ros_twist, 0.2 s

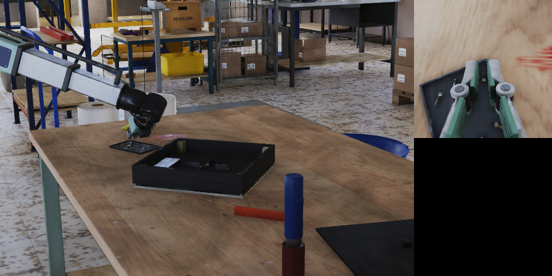R 629 -174 37, -6 84 -53, 100 8 1, 10. Base. Camera 23 -2330 583, 36 90 -25, 92 -38 -2

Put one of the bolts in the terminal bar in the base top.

twist: {linear: {x: 0.005, y: 0.001, z: -0.024}, angular: {x: 0.00, y: 0.00, z: 0.00}}
gripper: {position: 0.010}
cmd_vel: {linear: {x: 0.000, y: 0.000}, angular: {z: 0.00}}
